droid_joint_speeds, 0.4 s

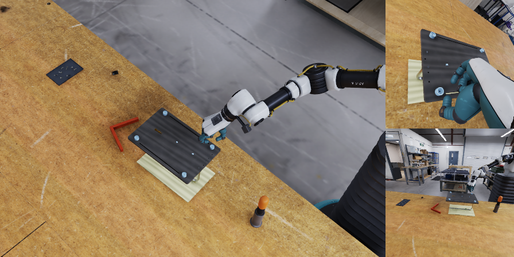R joints 6 58 81 42 -57 26, 445 -631 204, 1 1 -100, 87 -49 0, 15, tips 17 26 106, 17 68 107, 7 43 74, -10 40 66, -21 39 59. Torso joints 436. Base. Camera 1277 -48 1703, -45 -37 -81, -69 73 5

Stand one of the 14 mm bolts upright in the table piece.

[-0.03, 0.05, 0.03, 0.01, -0.01, 0.08, 0.94, -0.001, 0.016, -0.002, 0.001, -0.014, -0.001, 0.000, 0.000, 0.000, 0.000, 0.000, 0.000, 0.000, 0.000, 0.000, 0.000, 0.000, 0.000, 0.000]
